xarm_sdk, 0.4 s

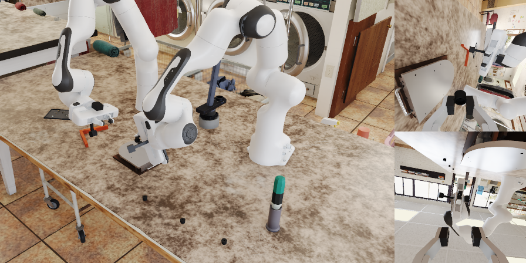R 489 -151 160, 0 99 -16, -98 -2 -17, 32. L 487 45 154, 1 -89 -45, -1 -45 89, 16. Camera 1308 1005 924, -67 -55 -51, -64 77 2
right.set_servo_cartesian([489.0, -151.4, 160.4, -133.1, 76.3, -42.5])
right.set_gripper_position(344)
left.set_servo_cartesian([486.9, 45.3, 153.8, 116.5, -0.7, 0.1])
left.set_gripper_position(167)

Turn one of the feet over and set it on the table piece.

right.set_servo_cartesian([463.2, -237.2, 149.6, -135.3, 59.6, -41.1])
left.set_servo_cartesian([472.2, 43.4, 147.9, 134.8, -1.3, -1.0])
left.set_gripper_position(0)
